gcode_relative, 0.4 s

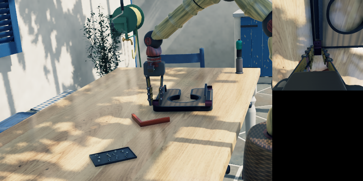R 605 -147 59, 3 0 -100, -98 -18 -3, 29. Base. Camera 20 1516 591, 36 -89 -26, -93 -36 -8

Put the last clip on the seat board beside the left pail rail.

G91 G1 X1.2 Y-2.5 Z-2.3 A0.7 B0.3 C0.0 S0.0
